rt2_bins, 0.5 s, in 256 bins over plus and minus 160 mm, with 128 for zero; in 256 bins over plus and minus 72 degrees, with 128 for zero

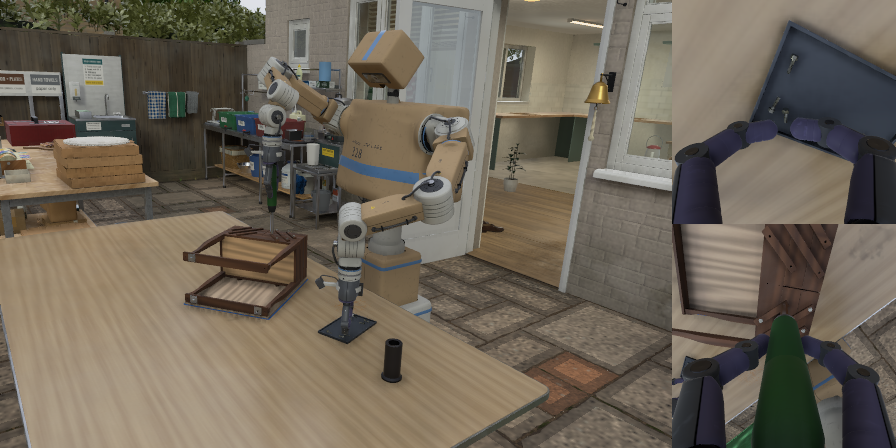R 380 -127 301, 0 -1 -100, -71 -71 1, 22, tips 0 -19 145, 0 20 146. L 392 304 22, 1 0 -100, -69 -73 0, 10, tips 0 13 130, 0 -13 130. Base. Camera 1124 1257 654, -56 -78 -28, -82 57 4

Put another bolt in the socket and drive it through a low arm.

0 128 128 126 128 128 128 240 128 128 128 128 129 129 128 128 128 128 128 128 235 128 128 128 128 128 128 128 128 128
